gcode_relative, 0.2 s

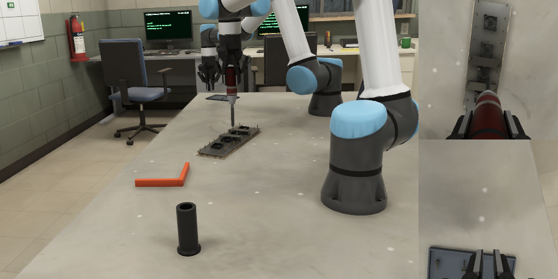R 604 -652 77, -1 7 -100, 96 -28 -3, 12. L 411 -50 218, 0 -1 -100, 98 -18 0, 36. Camera 209 1367 463, 19 -93 -31, -98 -18 -5

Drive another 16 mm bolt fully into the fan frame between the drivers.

T1 G91 G1 X3.8 Y-31.6 Z-8.6 A-3.1 B-3.6 C-3.3 S12.0
T2 G91 G1 X0.0 Y0.1 Z0.0 A0.0 B0.0 C0.0 S26.7
